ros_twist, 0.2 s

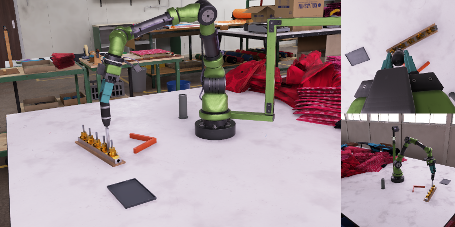R 351 -303 226, 21 -25 -94, -76 -65 0, 33. Camera 1451 399 540, -89 -36 -29, -37 93 -4

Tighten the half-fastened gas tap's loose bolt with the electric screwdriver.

twist: {linear: {x: 0.000, y: 0.000, z: 0.031}, angular: {x: 0.00, y: 0.00, z: 0.00}}
gripper: {position: 0.000}
